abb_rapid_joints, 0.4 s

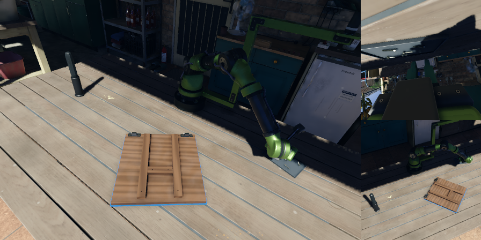R joints -53 60 13 72 13 91 24, 82 491 47, -81 12 -58, -15 -99 1, 20. Camera 792 431 593, -67 -40 -62, -57 82 8
MoveAbsJ [-53.4,59.5,13.1,71.8,13.2,91.3,24.0], vmax, fine, tool0;
g_MoveTo 19.9;

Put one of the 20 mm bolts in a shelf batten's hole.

MoveAbsJ [-53.2,59.8,13.2,72.2,14.0,90.4,24.0], vmax, fine, tool0;
